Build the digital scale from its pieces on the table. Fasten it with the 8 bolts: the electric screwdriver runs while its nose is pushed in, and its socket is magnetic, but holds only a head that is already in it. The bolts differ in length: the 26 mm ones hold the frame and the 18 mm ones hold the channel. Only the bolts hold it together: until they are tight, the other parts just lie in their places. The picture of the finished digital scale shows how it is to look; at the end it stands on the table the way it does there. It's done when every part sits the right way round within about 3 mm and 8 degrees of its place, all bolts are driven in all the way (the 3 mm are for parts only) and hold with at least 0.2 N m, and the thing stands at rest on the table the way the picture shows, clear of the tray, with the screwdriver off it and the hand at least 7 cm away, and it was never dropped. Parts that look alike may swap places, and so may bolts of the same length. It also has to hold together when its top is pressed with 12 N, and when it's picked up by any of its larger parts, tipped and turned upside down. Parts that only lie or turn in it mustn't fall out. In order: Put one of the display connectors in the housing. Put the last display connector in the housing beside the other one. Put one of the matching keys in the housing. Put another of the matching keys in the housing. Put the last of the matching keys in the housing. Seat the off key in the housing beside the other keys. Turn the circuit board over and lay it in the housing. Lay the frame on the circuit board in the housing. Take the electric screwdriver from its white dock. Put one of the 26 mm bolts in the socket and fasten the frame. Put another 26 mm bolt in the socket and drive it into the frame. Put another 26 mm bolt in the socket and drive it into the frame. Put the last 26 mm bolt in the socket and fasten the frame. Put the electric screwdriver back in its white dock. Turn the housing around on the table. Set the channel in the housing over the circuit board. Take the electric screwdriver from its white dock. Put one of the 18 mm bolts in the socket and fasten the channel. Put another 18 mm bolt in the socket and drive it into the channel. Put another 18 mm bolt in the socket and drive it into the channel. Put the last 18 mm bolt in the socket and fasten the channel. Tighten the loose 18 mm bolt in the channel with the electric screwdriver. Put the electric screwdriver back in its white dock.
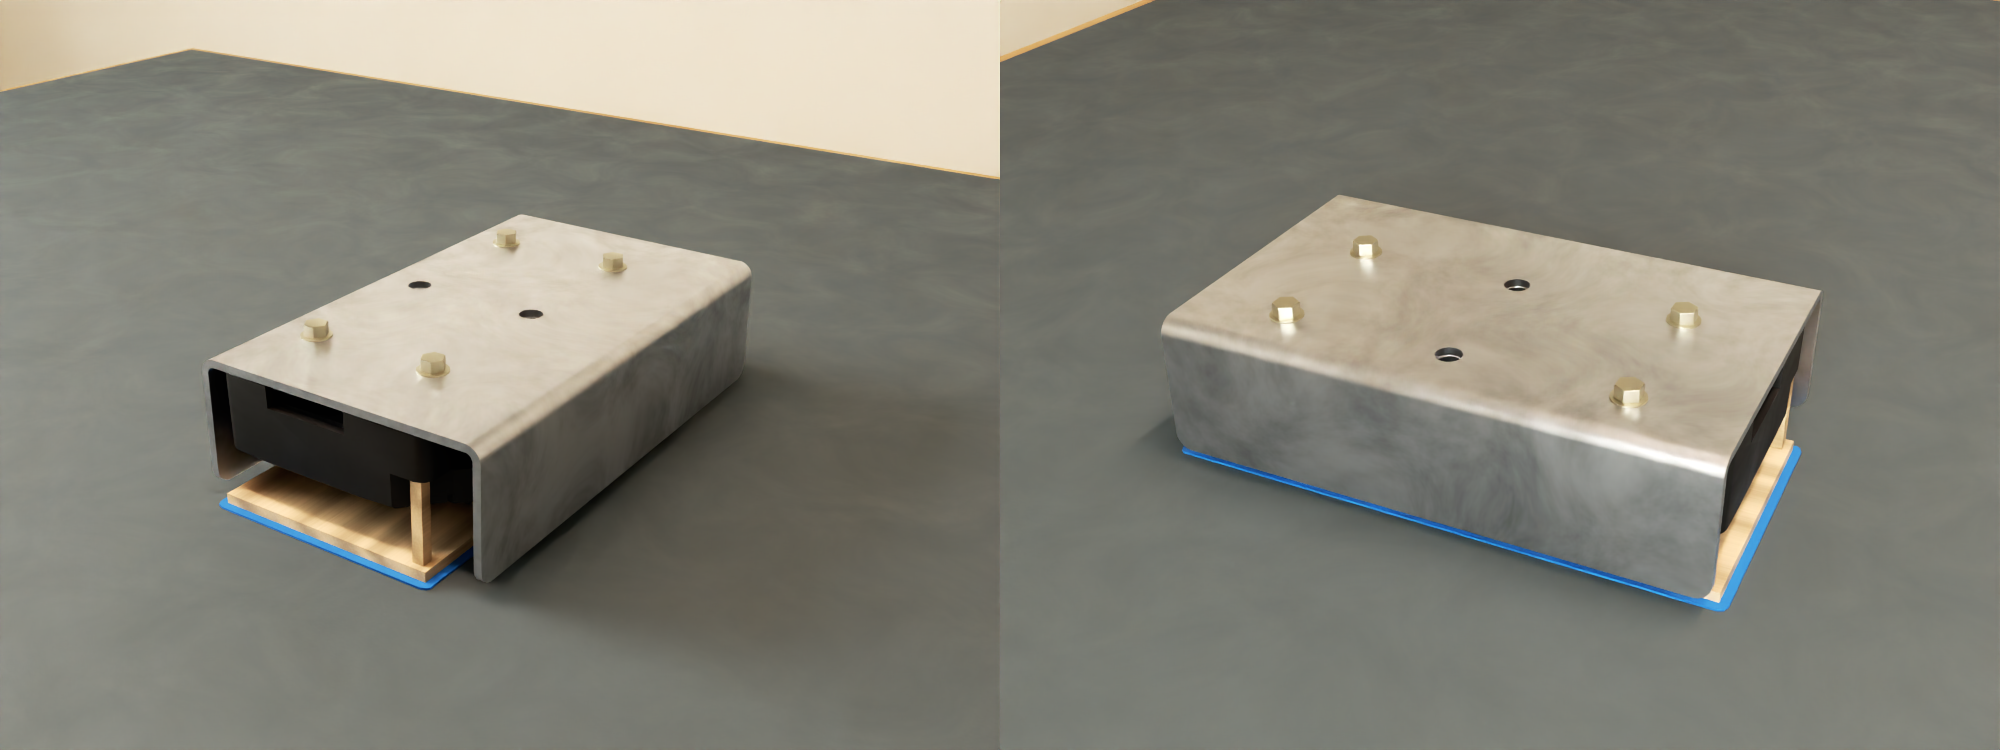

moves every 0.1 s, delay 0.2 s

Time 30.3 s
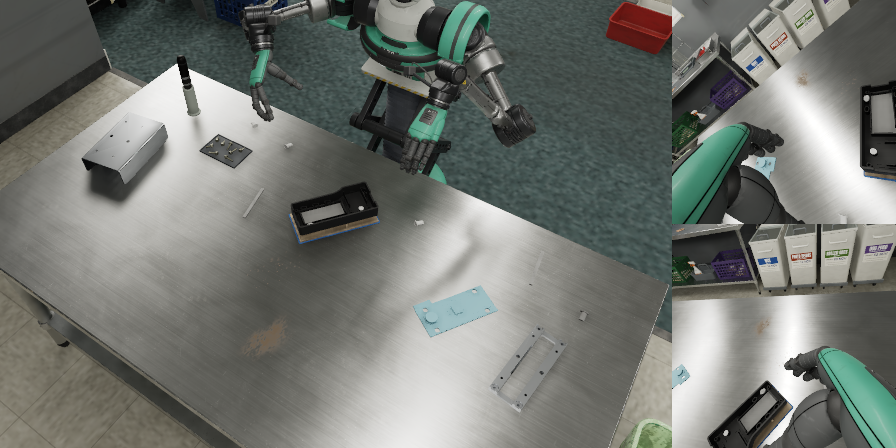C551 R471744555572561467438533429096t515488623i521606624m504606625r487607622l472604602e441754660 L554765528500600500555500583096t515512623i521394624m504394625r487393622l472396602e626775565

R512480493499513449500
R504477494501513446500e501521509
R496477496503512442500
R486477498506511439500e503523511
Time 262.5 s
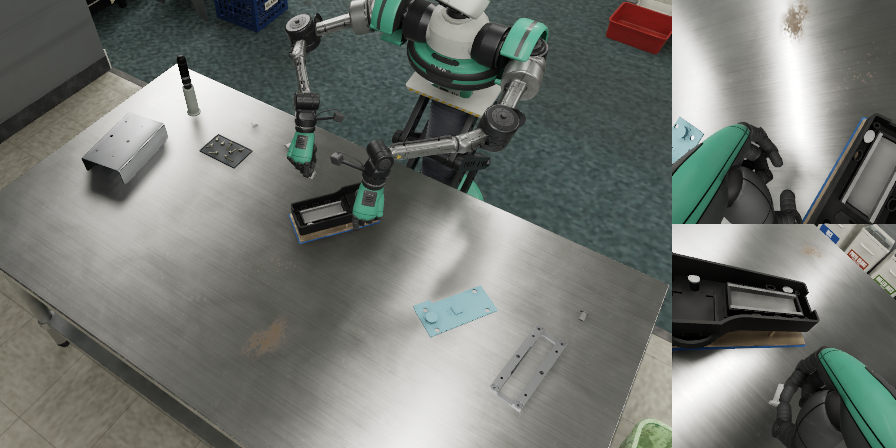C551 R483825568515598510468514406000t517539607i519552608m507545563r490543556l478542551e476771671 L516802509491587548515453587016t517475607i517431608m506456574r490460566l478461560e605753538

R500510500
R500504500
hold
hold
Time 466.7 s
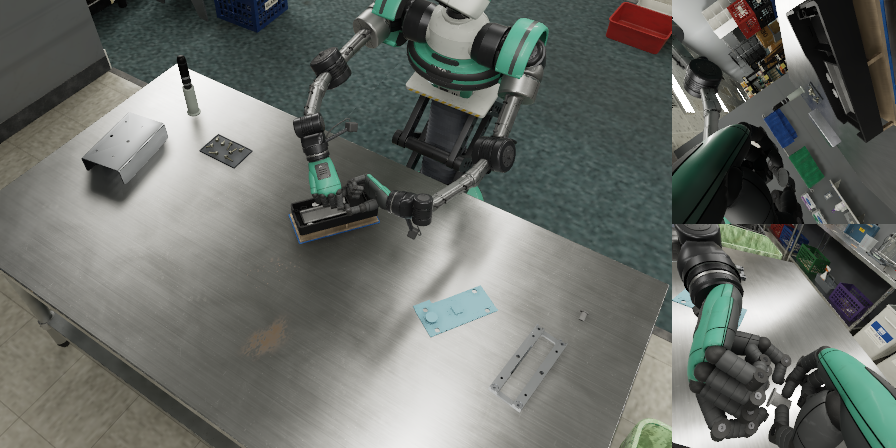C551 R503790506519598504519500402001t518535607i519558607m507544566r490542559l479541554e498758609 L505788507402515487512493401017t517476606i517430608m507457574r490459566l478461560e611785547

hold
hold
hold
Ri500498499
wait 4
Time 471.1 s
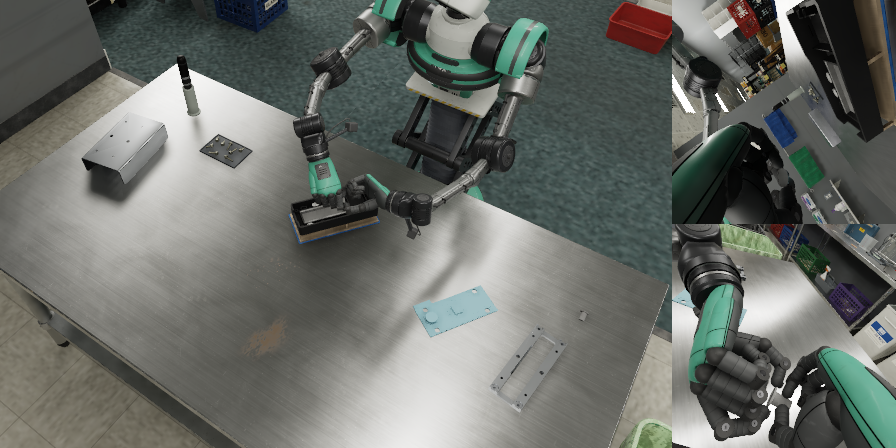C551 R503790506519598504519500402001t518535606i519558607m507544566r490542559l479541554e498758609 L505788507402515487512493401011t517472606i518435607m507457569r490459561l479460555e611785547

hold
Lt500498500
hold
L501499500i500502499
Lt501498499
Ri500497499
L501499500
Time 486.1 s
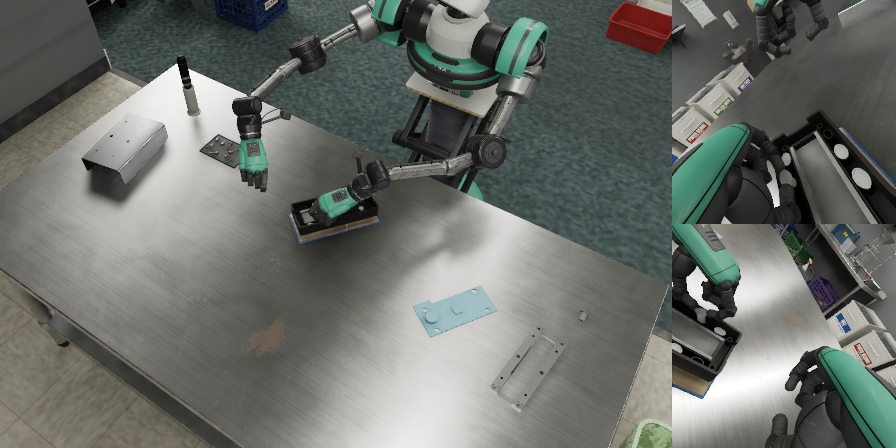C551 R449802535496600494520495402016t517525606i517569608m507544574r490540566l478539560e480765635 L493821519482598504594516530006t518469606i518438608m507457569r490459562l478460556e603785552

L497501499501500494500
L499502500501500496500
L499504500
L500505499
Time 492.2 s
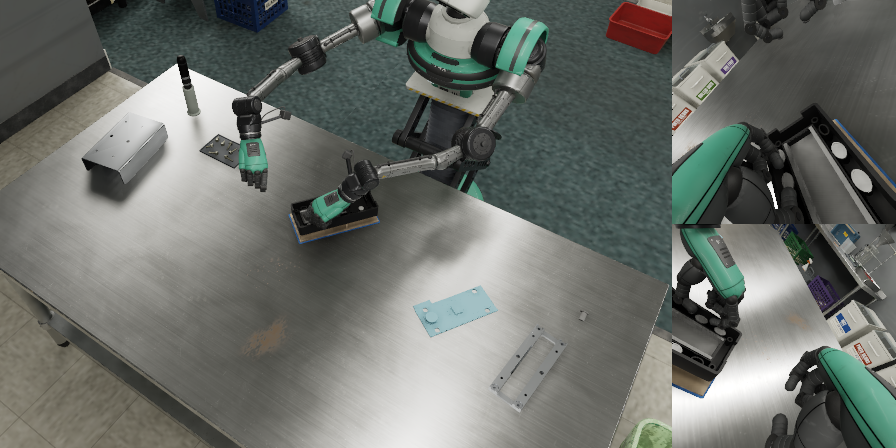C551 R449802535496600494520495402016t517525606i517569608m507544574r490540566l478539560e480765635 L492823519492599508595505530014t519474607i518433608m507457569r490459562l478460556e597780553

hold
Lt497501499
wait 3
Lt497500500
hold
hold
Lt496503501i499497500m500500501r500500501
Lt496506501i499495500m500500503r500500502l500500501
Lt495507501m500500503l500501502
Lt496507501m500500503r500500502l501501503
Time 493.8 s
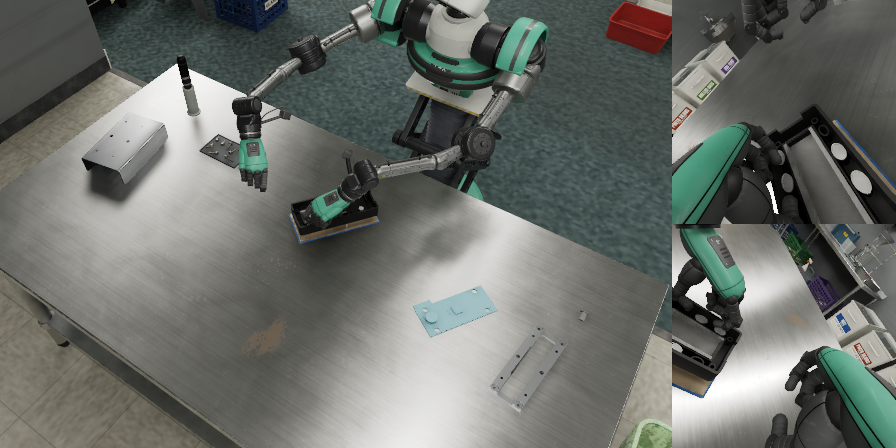C551 R449802535496600494520495402016t517525606i517569608m507544574r490540566l478539560e480765635 L492823519492599508595505531023t517481606i517428608m507457574r490459566l479461559e597780553

Lt498501500
hold
Lt498500500
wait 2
L501500499t496500500
L501495499
L501489498
L501482498t497500499
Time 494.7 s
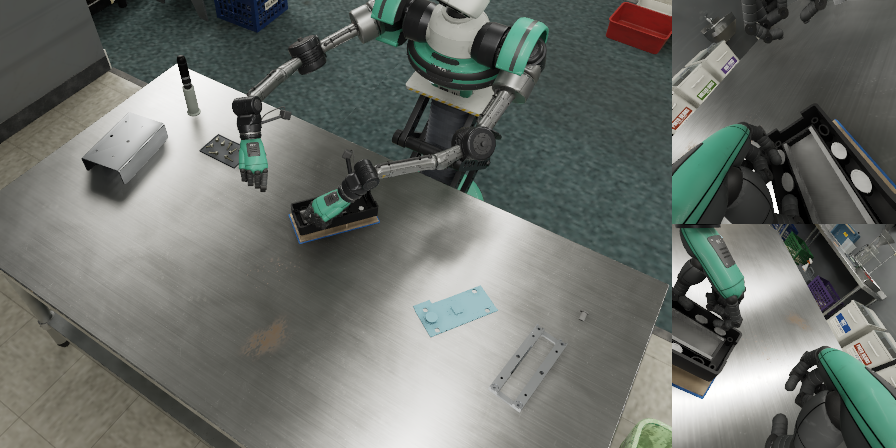C551 R449802535496600494520495402016t517525606i517569608m507544574r490540566l478539560e480765635 L492823519493599508595505531022t516480606i517428608m507457574r490459566l479461559e597780553

L500478500t500499500
L500479501t502499500
L500483502t503499500
L500491501
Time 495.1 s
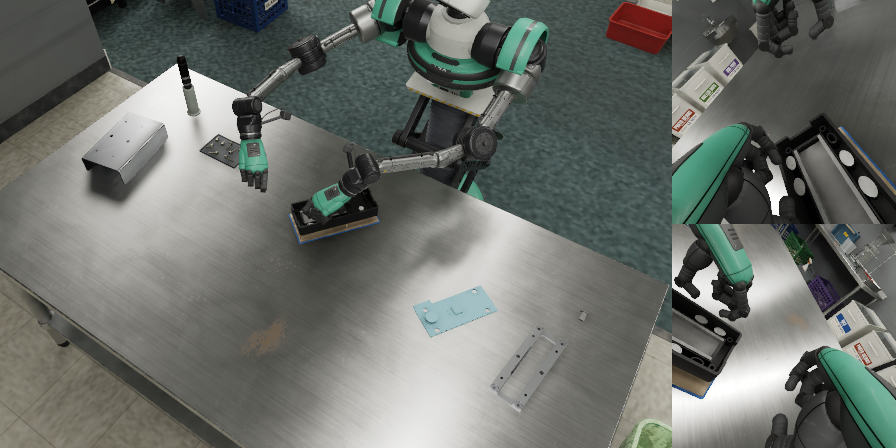C551 R449802535496600494520495402016t517525606i517569608m507544574r490540566l478539560e480765635 L493814519492599508595505530022t515479606i517428608m507457574r490459566l479461559e598778551

L500496500t501500500
hold
hold
hold
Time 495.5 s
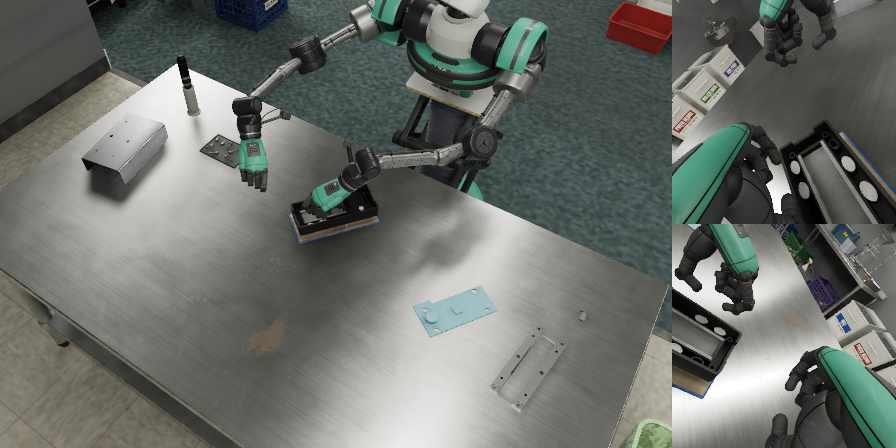C551 R449802535496600494520495402016t517525606i517569608m507544574r490540566l478539560e480765635 L493812519492599508595505530021t517479606i517428608m507457574r490459566l479461559e597777551

hold
hold
hold
hold
hold
hold
hold
L501500500
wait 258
Rt500499500i500501500 L506500499500501499500
L517500496499502498500
Rt500499500 L530501491498503496500
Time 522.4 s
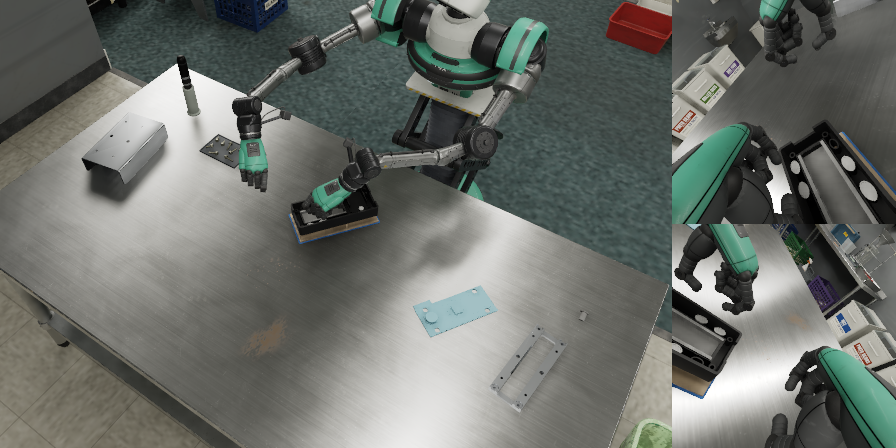C551 R449802535496600494520495402016t517525606i517569608m507544574r490540566l478539560e480765635 L494812519493599508595504530021t517479606i517428608m507457574r490459566l479461559e598778550

L541502487498504494500e531507485
L547503486498505494500
L550504487498506494500
L550503487498507494500
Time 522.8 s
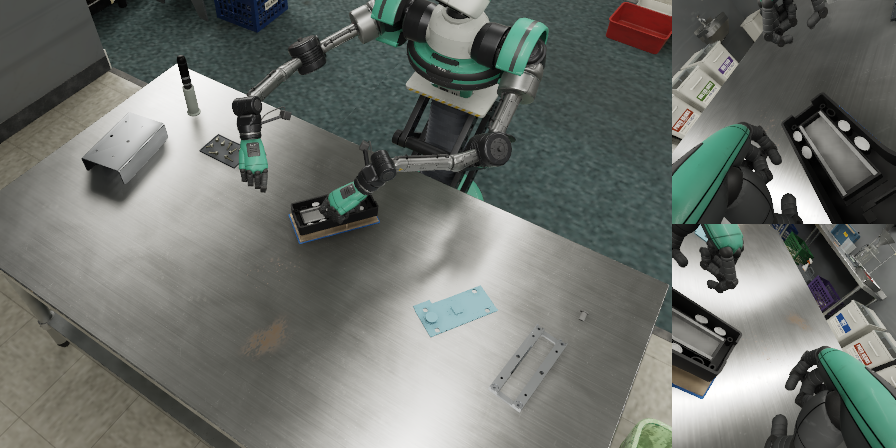C551 R449802535496600494520495402017t517524606i517569608m507544574r490540566l478539560e480765635 L510813514500600504597499524021t517479606i517428608m507457574r490459566l479461559e611781545

L550503486498508495500
L550503485499509496500
L551502485500510496500
L551502485500511497500
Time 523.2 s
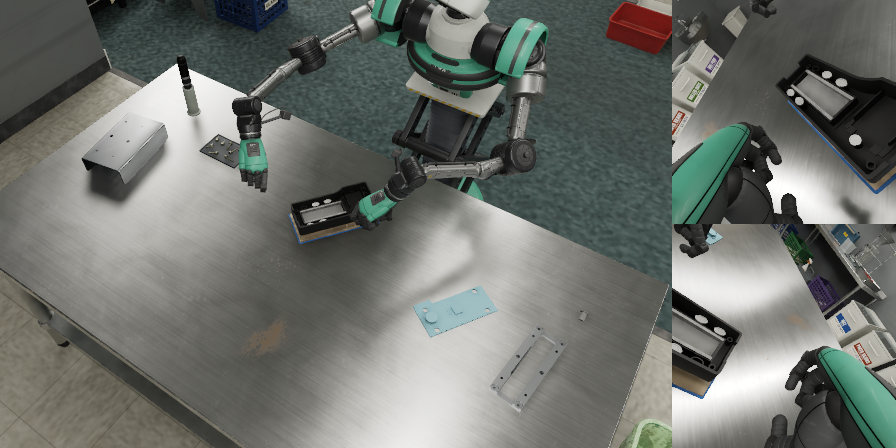C551 R449802535496600494520495402017t517524606i517570608m507544574r490540566l478539560e480765635 L532815508507600500599493513021t517479606i517428608m507457574r490459566l479461559e627784542

L551503484500512498500i500501499
L551504485500513499500t500496500i500502499
L550503486501514500500t500495499i501506498m500500499r500500499l500500499
L549503486501515501500t501488497i502511496m500500497r500500497l500500498
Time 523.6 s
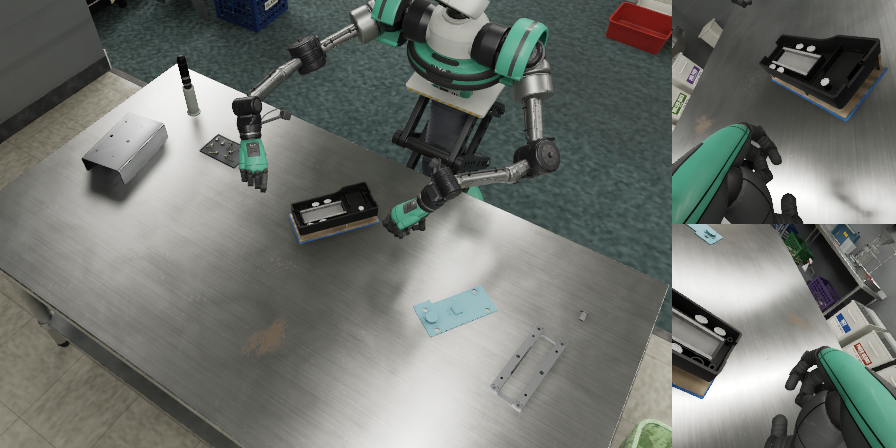C551 R449802535496600494520495402017t517524606i517570608m507544574r490540566l478539560e480765635 L555816501510600498599490496020t517478606i517429607m507457574r490459566l479461559e643783541

L550504485502516502500t502483494i503516493l501500497
L551505484502517502500i502513495m500500497r500500497
L551504484502517503500t501493498i501506499m500500497r500500497l501499497
L550504484503517504500t499513505i498488506m500500502r500500502l500500502
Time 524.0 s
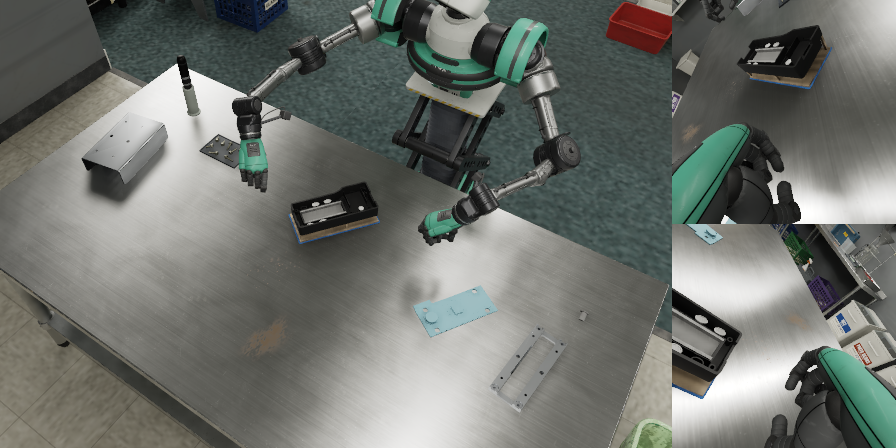C551 R449802535496600494520495402017t517524606i517570608m507544574r490540566l478539560e480765635 L576818495506600497596493472000t518461601i520445601m507457571r490459563l479461557e655782542

L549504485503517504500m499499503r500500502l500501502e511489498
L538509489502514502500t499511504i498490504l500501503
L522515494501508501500m500500502r500500502l500500502
L508514498501503500500
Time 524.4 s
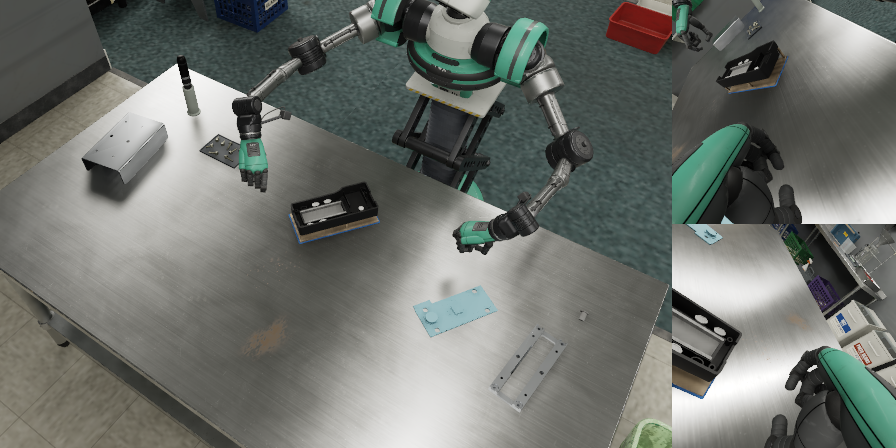C551 R449802535496600494520495402017t517524606i517570608m507544574r490540566l478539560e480765635 L596820489500600499586499450013t517473606i518434607m506456573r490460564l479461558e661778543

R500500500 Lr500500502
hold
hold
hold
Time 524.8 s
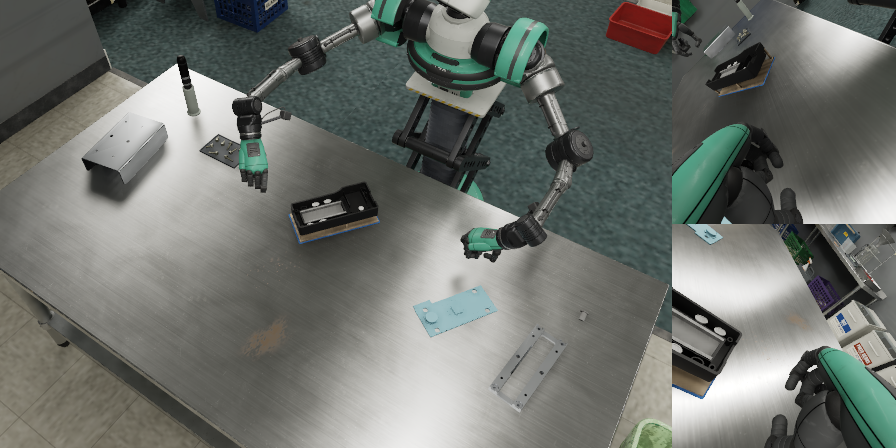C551 R449802535496600494520495402017t517524606i517570608m507544574r490540566l478539560e480765635 L598824489500600500585500447014t517474607i517433607m506457574r490460566l479461560e661779543

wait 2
B500502500
B500508500
L501500500 B500518500
B500528500
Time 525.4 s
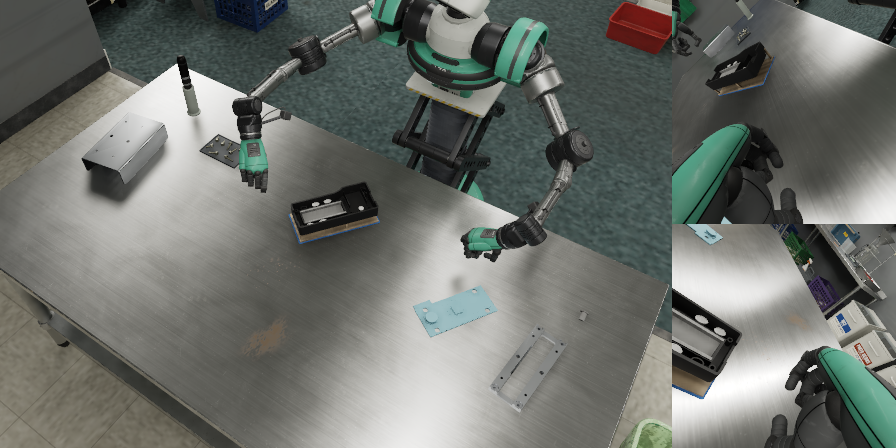C551 R450802534496600494520495402017t517524606i517570608m507544574r490540566l478539560e482765634 L599824489501600500585499447014t517474607i517433607m506457574r490460566l479461560e662779542

B500537500
B500545500
B500551500
B500555500
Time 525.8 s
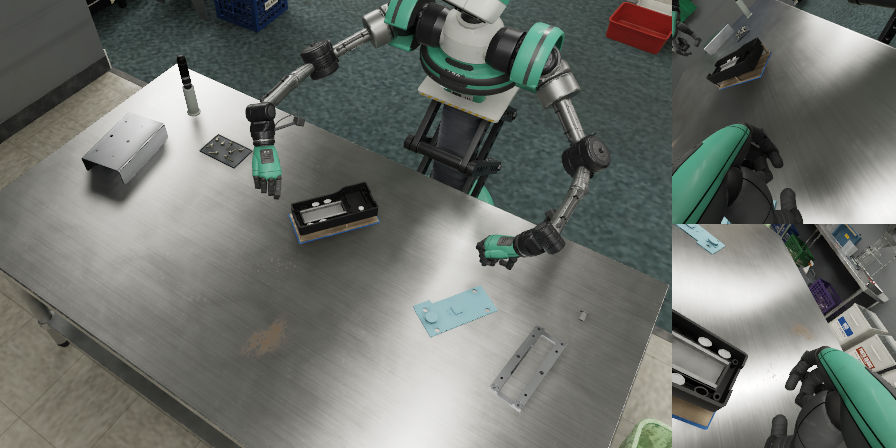C551 R463802525496600494520495402017t517524606i517570608m507544574r490540566l478539560e495765626 L613824480500600500585500447014t517474607i517433607m506457574r490460566l479461560e675779533

B500558500
B500560500
B500560501
B500558501
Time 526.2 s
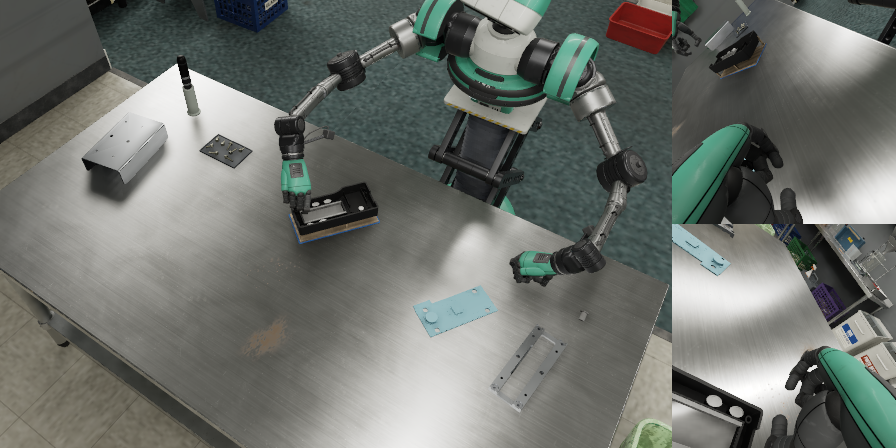C551 R484802511496600494520495402017t517524606i517570608m507544574r490540566l478539560e515765612 L634824466500600500585500447014t517474607i517433607m506457574r490460566l479461560e696779519

B500554500
R499500501499500500500 B500548500
B500540500
B500532500
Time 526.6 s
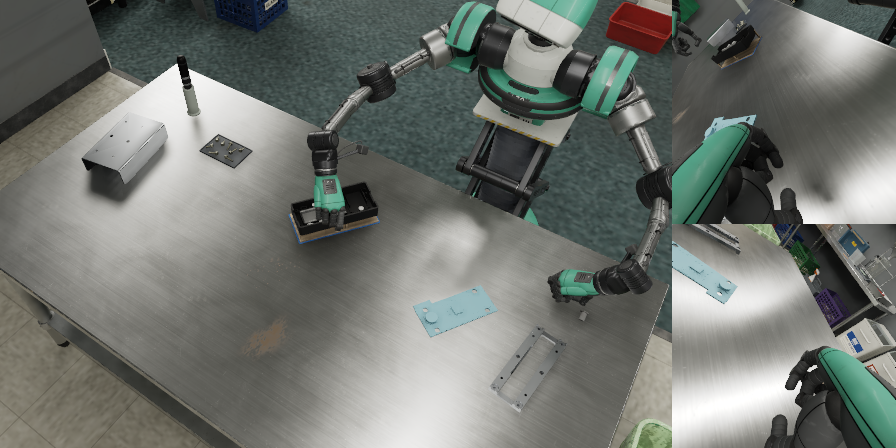C551 R505802498495600494520495402017t517524606i517570608m507544574r490540566l478539560e535765599 L654824452500600500585500448014t517474607i517433607m506457574r490460566l479461560e716779506

B500523500
B500513500
hold
hold
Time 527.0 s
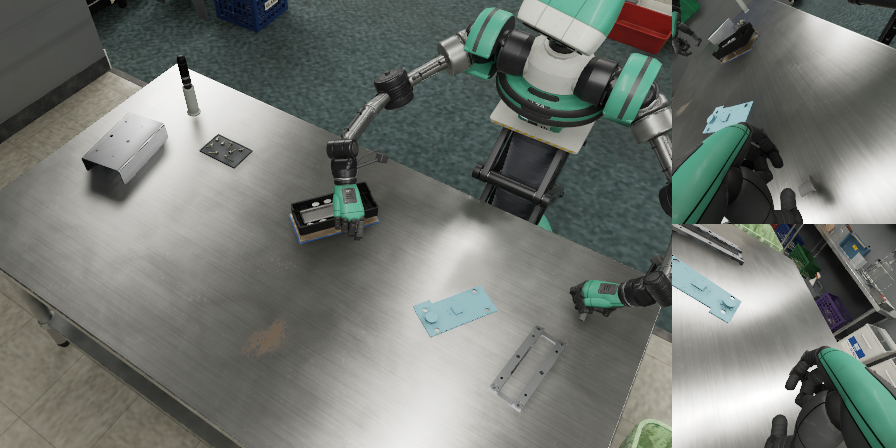C551 R514802492495600493520494402017t517524606i517570608m507544574r490540566l478539560e544765593 L663824447500600500585500448014t517474607i517433607m506457574r490460566l479461560e724779501

hold
hold
hold
hold
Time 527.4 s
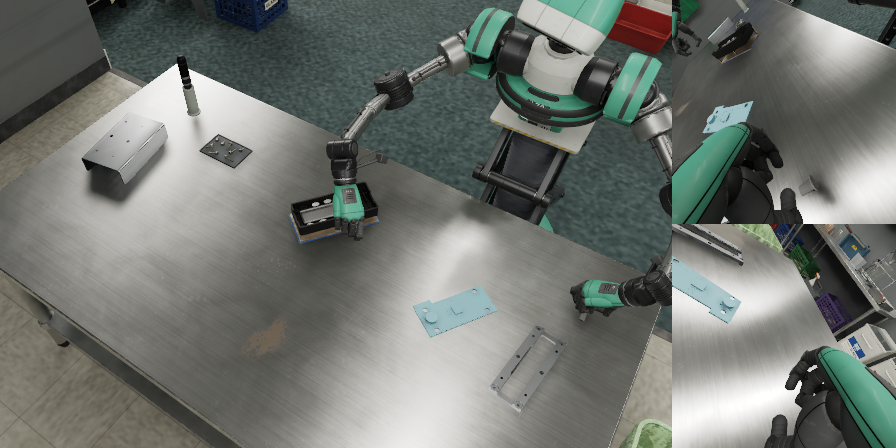C551 R513802492496600493520494402017t517524606i517570608m507544574r490540566l478539560e544765593 L662824447500600500585500447014t517474607i517433607m506457574r490460566l479461560e724779501

hold
hold
hold
hold
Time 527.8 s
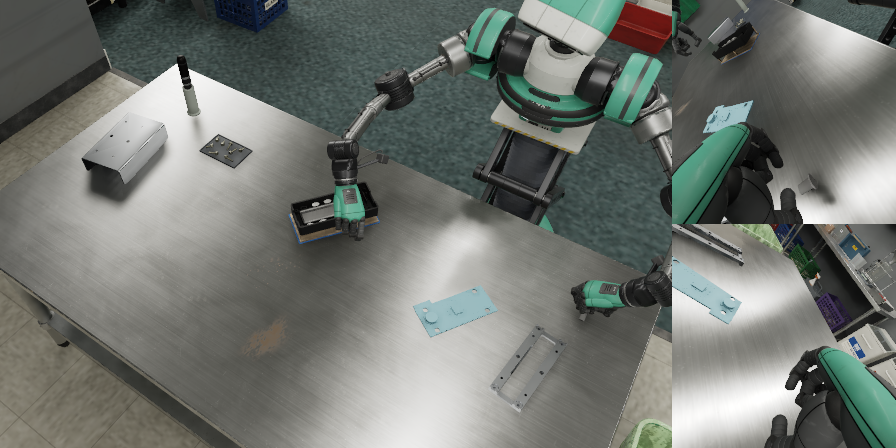C551 R513802492496600493520494402017t517524606i517570608m507544574r490540566l478539560e544765593 L662824447500600500585500448014t517474607i517433607m506457574r490460566l479461560e724779501

hold
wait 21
L500505500
L500513499500501500500
L499519499500502500500
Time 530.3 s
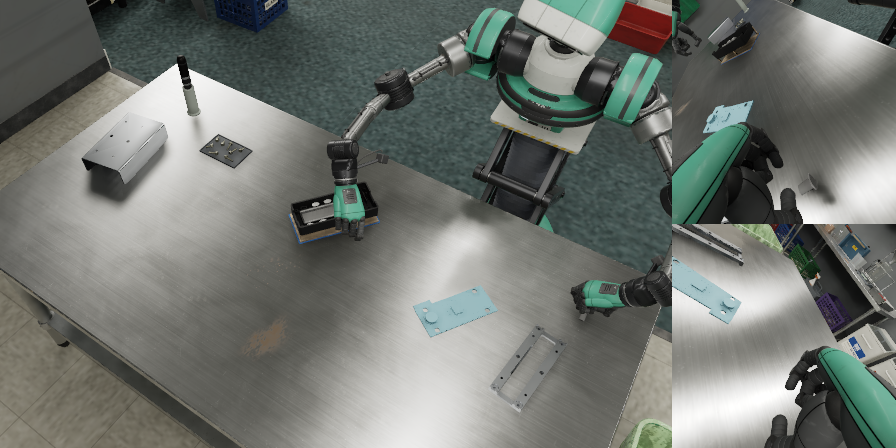C551 R513802492496600493520494402017t517524606i517570608m507544574r490540566l478539560e544765593 L662824447500600500585500448014t517474607i517433607m506457574r490460566l479461560e724779501

L499522499
L499521499500501500500
L500517500
L500511500
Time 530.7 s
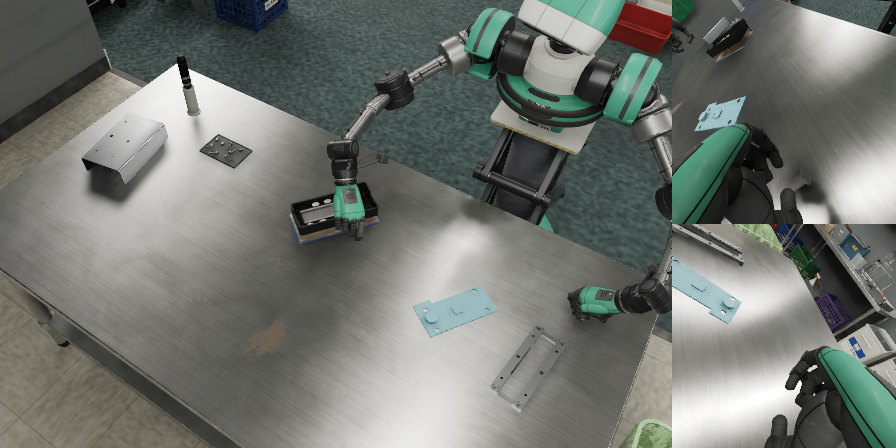C551 R513802492496600493520494402017t517524606i517570608m507544574r490540566l478539560e544765593 L662833446500600500584500446014t517474607i517433607m506457574r490460566l479461560e721781501

hold
L500500500
hold
hold
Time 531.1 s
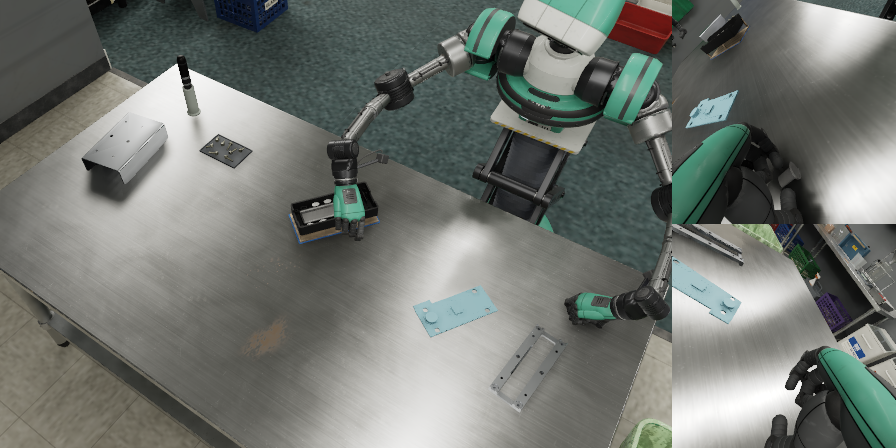C551 R513802492496600493520494402017t517524606i517570608m507544574r490540566l478539560e544765593 L662837446500600500584500445014t517474607i517433607m506457574r490460566l479461560e720782501

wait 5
L500501500
L500502500
L500503501
L501503501
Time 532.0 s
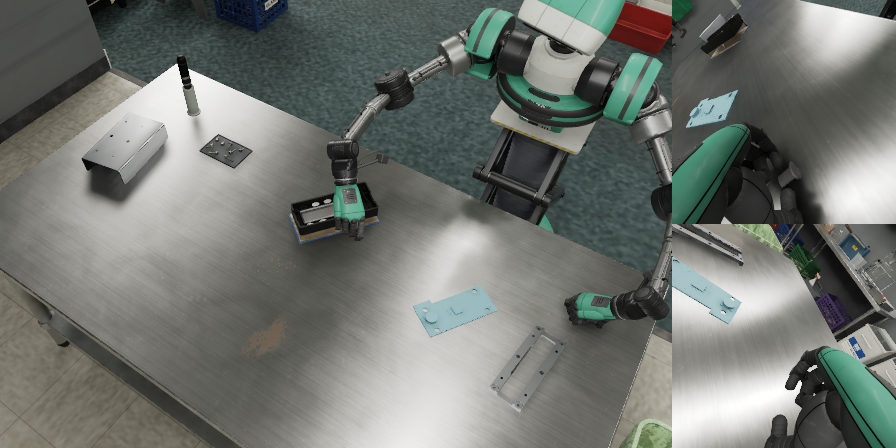C551 R513802492496600493520494402017t517524606i517570608m507544574r490540566l478539560e544765593 L662837446500600500584500445014t517474607i517433607m506457574r490460566l479461560e720782501

L500502500
L500500500
Li500499501
hold
hold
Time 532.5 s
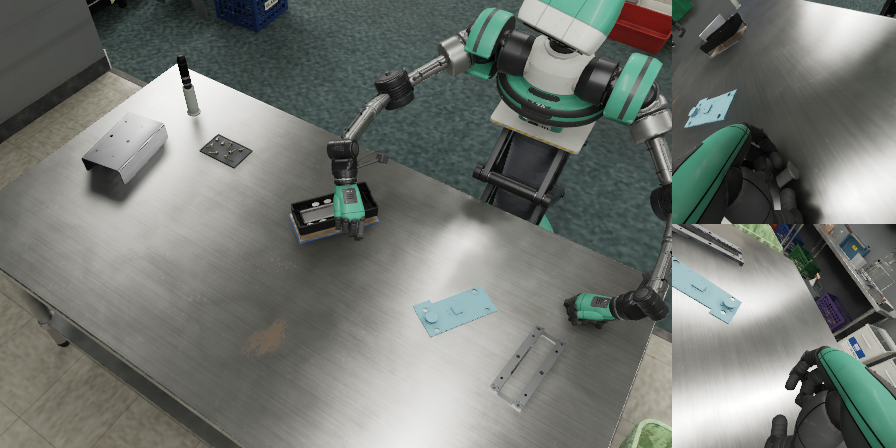C551 R513802492496600493520494402017t517524606i517570608m507544574r490540566l478539560e544765593 L662838446500600500584500445014t517474607i517433607m506457574r490460566l479461560e720783501

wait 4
Lt500496500i500503501
Lt500498500i500501500
Lt500497499i500503499m500500497r500500497l500500498
Lt500498499i500503499l501500497
Lt500498499m500500497r500500497
Lm500500497r500500497l501500497
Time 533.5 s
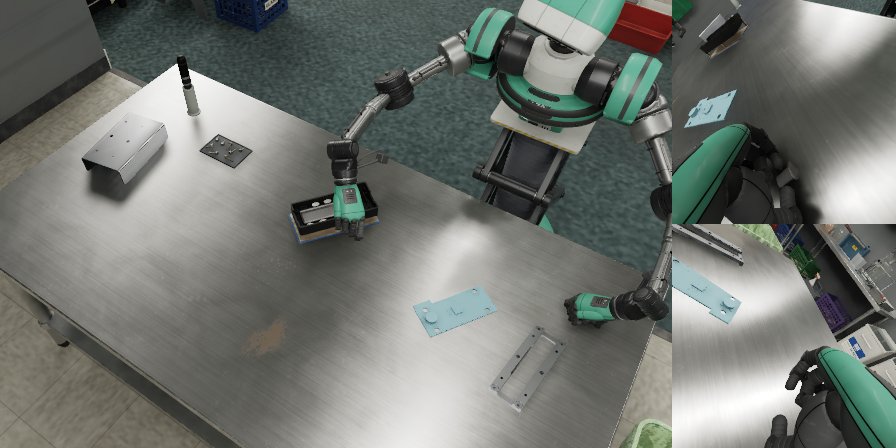C551 R513802492496600493520494402017t517524606i517570608m507544574r490540566l478539560e544765593 L662838446500600500584500445009t517470606i518435607m506457572r490460564l479461558e720783501

Lt500498500i500501500m500500497r500500497
Li500502500m500500497l500499498
Lm500499498r500499498
Lt500498500i500502500l500499499
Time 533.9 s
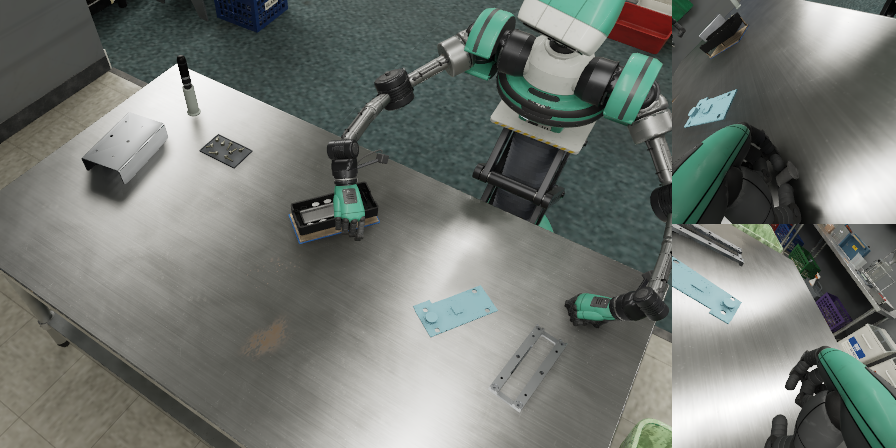C551 R513802492496600493520494402017t517524606i517570608m507544574r490540566l478539560e544765593 L662838446500600500584500445006t517468606i518437607m506457568r490460561l479461555e720783501

Li500502500r500499499
Lt500498500
hold
Lt500498499i500502499
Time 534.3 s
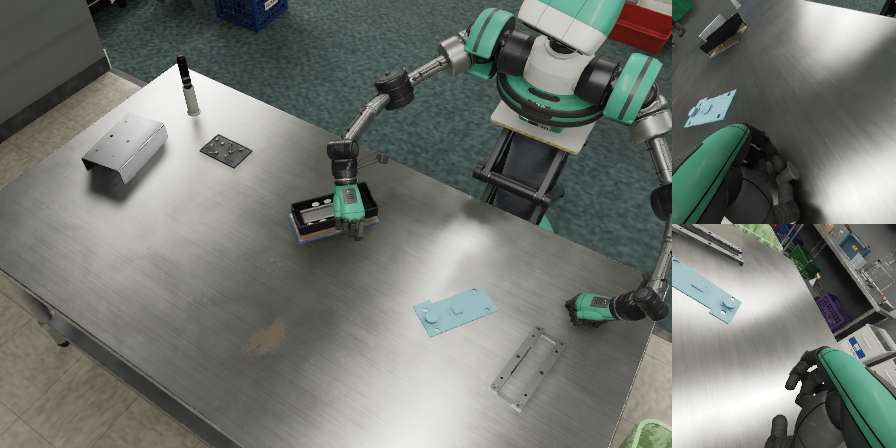C551 R513802492496600493520494402017t517524606i517570608m507544574r490540566l478539560e544765593 L662838446500600500584500445003t517466606i518440607m506456567r490459559l479460554e720783501

L500501500
hold
Li500502500
L500501500
hold
Lt500498500
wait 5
Le490516507
Lt501498499
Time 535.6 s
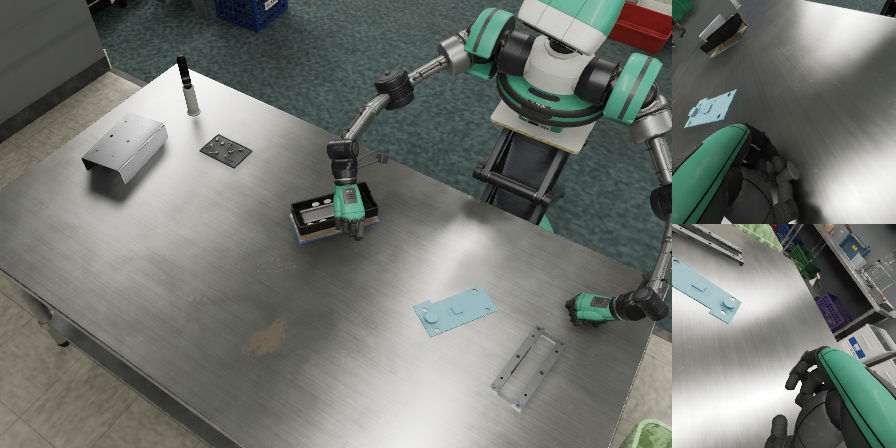C551 R513802492496600493520494402017t517524606i517570608m507544574r490540566l478539560e544765593 L662838446500600500584500445002t517465606i518440607m506456567r490459559l479460554e720783501

hold
L501501501t501497499i500502500
hold
hold
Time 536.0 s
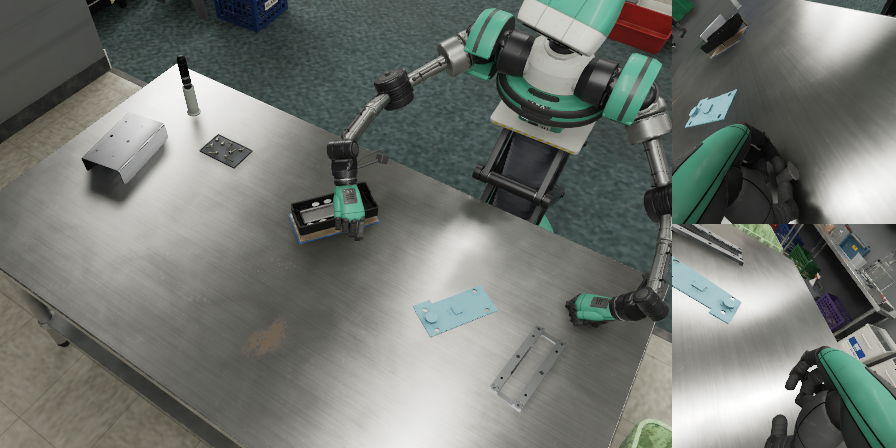C551 R513802492496600493520494402017t517524606i517570608m507544574r490540566l478539560e544765593 L662838446500600500584500445002t518465606i518441607m506456567r490459559l479460554e717787503

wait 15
Lt500498500
hold
hold
hold
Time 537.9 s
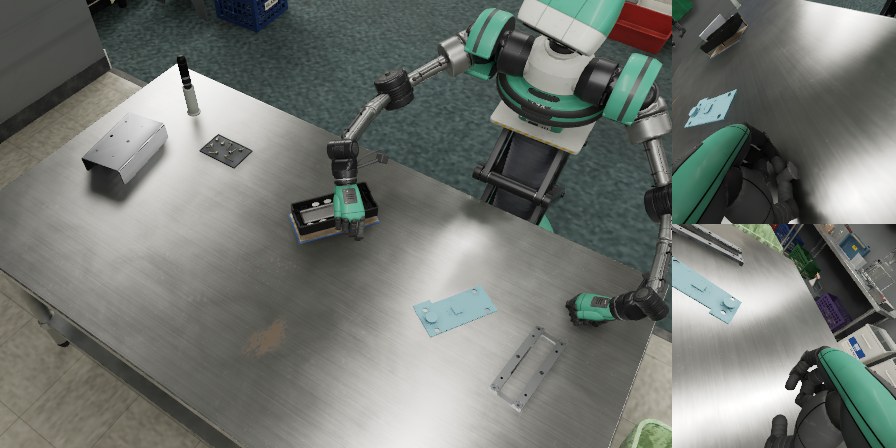C551 R513802492496600493520494402017t517524606i517570608m507544574r490540566l478539560e544765593 L662838446500600500584500446002t517465606i518440607m506456567r490459559l479460554e718787503

hold
hold
hold
hold
hold
hold
Li500503499
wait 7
R502497501 L500499500
R509489502501498500500 L500491501
R517479505502497500500 L499483502501500500500
R526468508503495499500 L496479505503499500500t500497499
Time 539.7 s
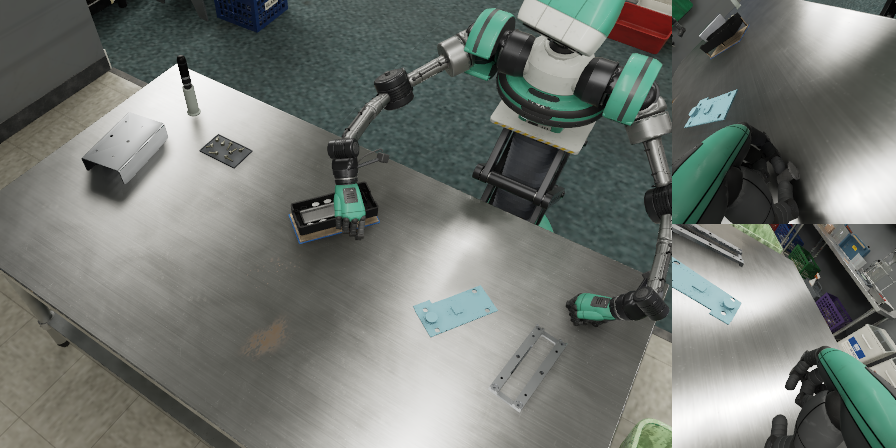C551 R515800493496600494521495402017t517524606i517570608m507544574r490540566l478539560e543765594 L662837446500600500584500446002t517465606i518441607m506456567r490459559l479460554e718786503

R533463510504493499500 L489479509505498500500
R539463510504490500500 L479481516510496500500
R542466509504487502500 L469483523515495499500t501497498
R545471508503482504500 L464484527517495499500
